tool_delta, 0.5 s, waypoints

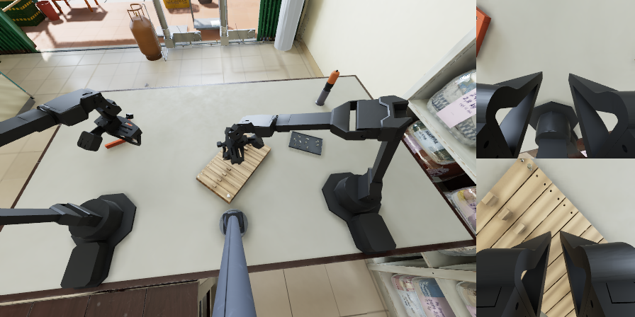R -51 589 345, -36 93 -4, -21 -3 98, 11. L -385 503 359, 0 100 1, 92 1 -40, 34. Head -6 60. Camera 652, 0 87 50, 100 0 0

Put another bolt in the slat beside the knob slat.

R336549438495440525500 L500500500500500500499
